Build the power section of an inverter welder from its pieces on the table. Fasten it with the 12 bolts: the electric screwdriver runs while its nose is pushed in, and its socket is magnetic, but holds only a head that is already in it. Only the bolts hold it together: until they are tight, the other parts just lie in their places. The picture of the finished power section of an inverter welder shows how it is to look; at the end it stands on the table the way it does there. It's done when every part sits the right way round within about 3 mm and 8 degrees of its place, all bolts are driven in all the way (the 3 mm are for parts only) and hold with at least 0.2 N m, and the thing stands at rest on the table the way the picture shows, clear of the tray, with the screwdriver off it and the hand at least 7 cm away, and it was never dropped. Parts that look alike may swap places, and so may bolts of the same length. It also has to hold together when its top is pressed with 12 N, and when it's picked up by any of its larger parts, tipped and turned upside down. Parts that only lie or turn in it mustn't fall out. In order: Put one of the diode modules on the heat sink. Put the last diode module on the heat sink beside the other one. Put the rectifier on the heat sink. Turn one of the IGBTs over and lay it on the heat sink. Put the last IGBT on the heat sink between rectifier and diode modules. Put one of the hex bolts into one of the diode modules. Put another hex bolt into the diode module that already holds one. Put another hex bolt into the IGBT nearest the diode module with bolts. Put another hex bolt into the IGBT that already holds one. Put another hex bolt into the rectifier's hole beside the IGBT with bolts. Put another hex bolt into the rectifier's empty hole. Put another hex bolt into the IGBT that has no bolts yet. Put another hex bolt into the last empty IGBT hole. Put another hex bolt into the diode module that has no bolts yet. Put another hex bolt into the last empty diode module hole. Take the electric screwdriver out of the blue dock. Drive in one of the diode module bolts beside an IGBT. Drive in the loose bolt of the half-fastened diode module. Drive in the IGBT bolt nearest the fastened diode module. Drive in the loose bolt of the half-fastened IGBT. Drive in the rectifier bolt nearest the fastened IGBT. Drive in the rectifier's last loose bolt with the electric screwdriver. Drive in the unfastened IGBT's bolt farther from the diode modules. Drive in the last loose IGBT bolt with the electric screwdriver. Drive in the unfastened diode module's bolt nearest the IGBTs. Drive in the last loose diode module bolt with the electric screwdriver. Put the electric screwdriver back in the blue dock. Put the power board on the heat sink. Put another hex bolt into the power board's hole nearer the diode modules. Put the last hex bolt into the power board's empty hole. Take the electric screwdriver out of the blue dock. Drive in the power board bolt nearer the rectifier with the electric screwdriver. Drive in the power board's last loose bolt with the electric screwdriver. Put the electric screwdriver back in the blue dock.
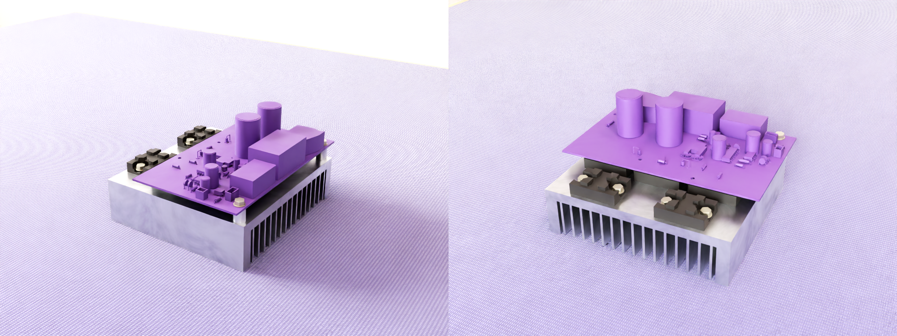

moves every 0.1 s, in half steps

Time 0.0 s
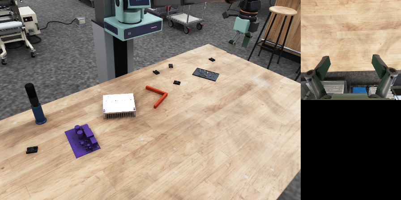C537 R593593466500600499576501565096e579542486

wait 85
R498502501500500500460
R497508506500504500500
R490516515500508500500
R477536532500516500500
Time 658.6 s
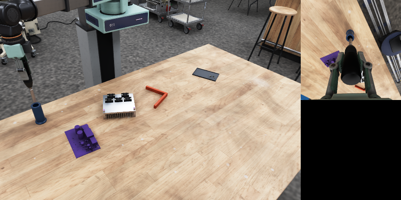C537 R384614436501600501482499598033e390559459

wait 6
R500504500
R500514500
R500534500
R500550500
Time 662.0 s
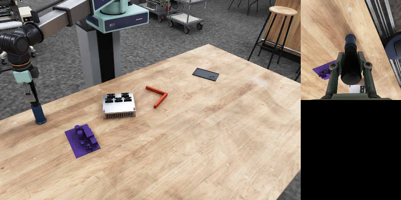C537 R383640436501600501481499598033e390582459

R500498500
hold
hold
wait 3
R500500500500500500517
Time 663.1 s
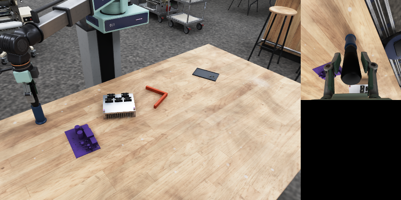C537 R383640435501600501481499598050e390582459

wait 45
R500498500
R502490499
R502476499
R503450498
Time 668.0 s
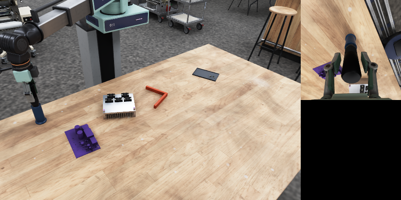C537 R383639435501600501481499598050e390581459

R501428497
R502410496
R507404496500504500527
R521410493500512500500
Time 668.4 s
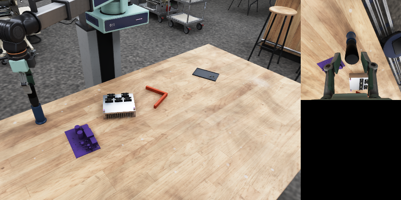C537 R384626435501600501482499598050e390570458

R539426487500524500500
R568460478500542500500
R594492467500556500500
R615518460498568501500
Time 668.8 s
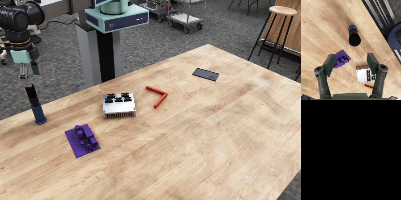C537 R390618433501600501496499600077e398563456

R622530456499576503500
R625534452499580503500
R623534449500582500500
R626536450500582500500
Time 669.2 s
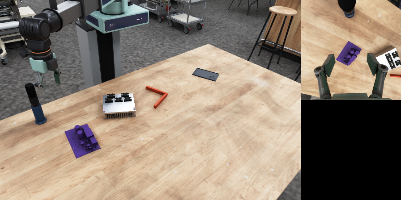C537 R409622426500600500536500593077e415567450

R627540453500580500500
R621548457500574500500
R605558459500566500500
R578568467500550500500
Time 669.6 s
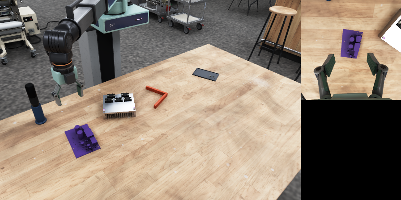C537 R431630418499600500575501567077e432573443

R552578478500534500500
R528582489
R516584496
R508582498
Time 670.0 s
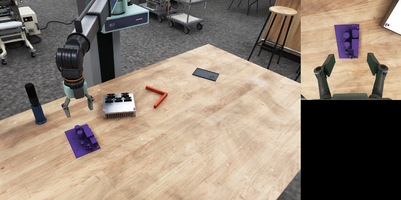C537 R437641415499600500583501555077e438584440

R505580497
R502576496
R501570497
R499560498
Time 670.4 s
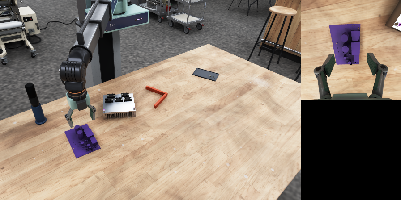C537 R438654415499600500584501555077e439595439

R498548501
R498532501
hold
hold
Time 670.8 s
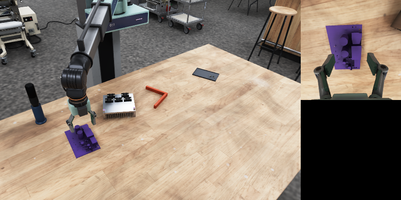C537 R438660415499600500584501555077e439600439

hold
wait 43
R499504503
R500512504
R499526507500502500500
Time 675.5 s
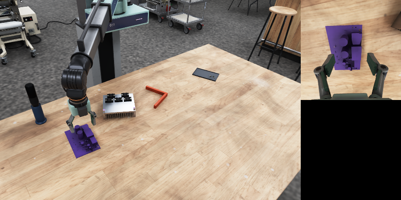C537 R438661415499600500583501555077e438601440

R498542505
R498548504
R499544503
R500532500
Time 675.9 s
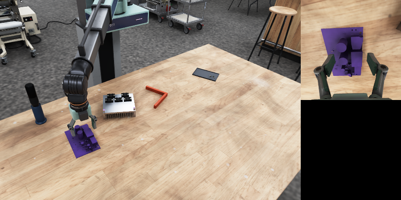C537 R437668416499600500584501554077e438607440

hold
R502510499
hold
R500502500500500500470
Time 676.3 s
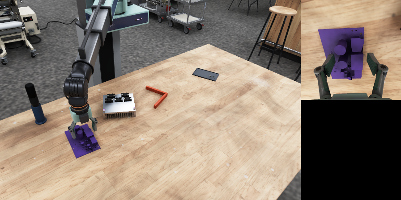C537 R438670416499600500584501554077e438609440

R500500500
hold
hold
hold
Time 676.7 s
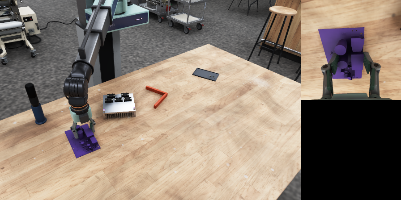C537 R438670416499600500584501554058e438609440

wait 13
R500498500
R500490500
R501476502
R501452502
R504428502
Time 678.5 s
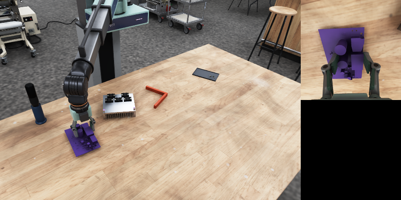C537 R438667416499600500584501554058e439606440

R504410502500502500500
R504402507500508500500
R511410515500518500500
R517424522500532500500
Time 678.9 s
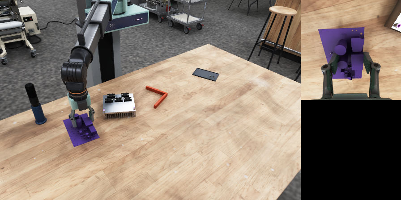C537 R438653417499600500586501551058e439594441

R530450533500548500500
R538472543500562500500
R545490551500572500500
R547498554500576500500
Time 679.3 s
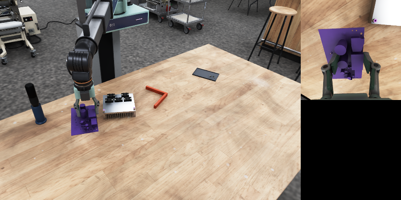C537 R443647422499600500596501528058e444588448

R548498556500580500500
R550498557500580500500
R555498556502580499500
R555500556502580499500
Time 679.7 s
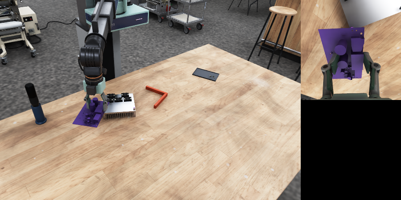C537 R452647432499600500598501480058e451588456

R555500556502580499500
R556500558502582499500
R556502558500582500500
R556502558500582500500
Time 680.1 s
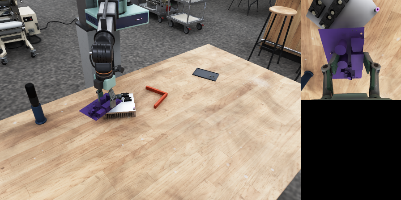C537 R460647441499600500580501440058e458588465

R553502557500580500500
R549502558502580499500
R547504554502578499500
R543508552502572499500
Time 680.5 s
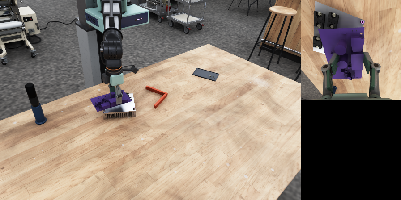C537 R467647449500600501552501414058e464588473

R538520543500560500500
R529534532500546500500
R518538520500528500500
R510536510
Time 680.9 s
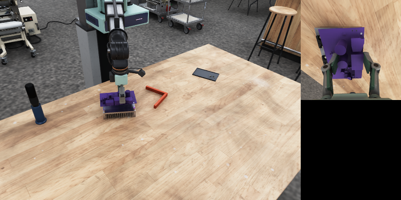C537 R473652455500600501520501402058e468592479

R505524504
hold
hold
hold
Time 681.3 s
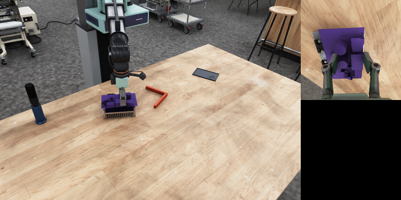C537 R474655456500600501518501402058e469594479

R500500500
R500500500500502500500
hold
hold
R500500500500500500500
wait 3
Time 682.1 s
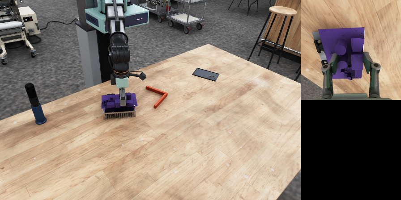C537 R474655456500600501518501402058e469595479

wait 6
R498498497
R499500494498500501500
R499504494
R500508496
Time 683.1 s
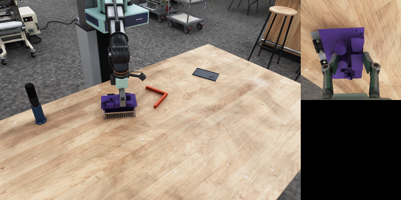C537 R474655455500600500518500402058e469595479

R499508498
hold
hold
R500500500
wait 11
R500500500
R500502500498498501500
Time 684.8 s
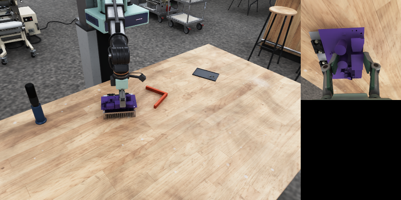C537 R474656455500600500518500402058e469596479

R500504500
R500506500
R500508500
R500510500
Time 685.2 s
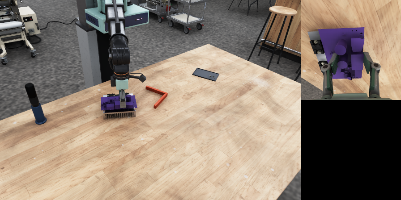C537 R474657455499600499519499402058e469597479

R500510500
R500498500
hold
hold
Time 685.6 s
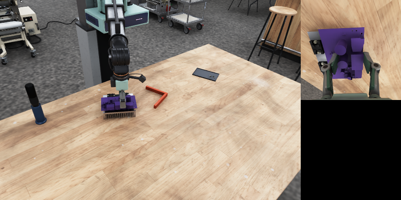C537 R474658455500600500519500402058e469597479

hold
hold
hold
R500500500500500500514
R500500500500500500513
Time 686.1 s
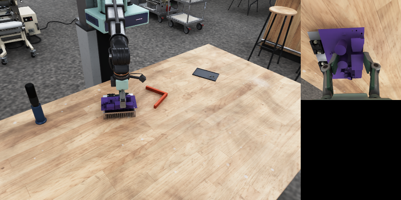C537 R474657455499600499519499402059e469597479

hold
hold
hold
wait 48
R500492500
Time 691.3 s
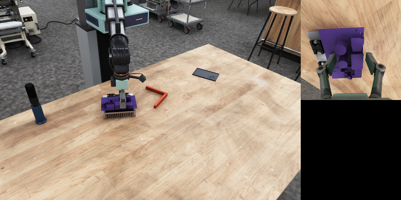C537 R474657455499600499519499402071e469597479

R500480500500500500460
R502458503500496500460
R507438508500488500460
R521436516500476500460
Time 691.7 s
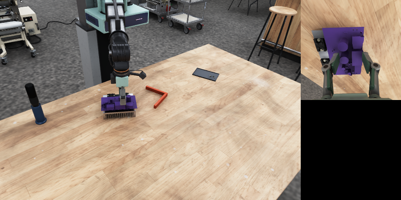C537 R474652455499600499521499402042e469592480

R534448524500462500460
R547470535500446500468
R560486544500432500500
R566498552500424500500
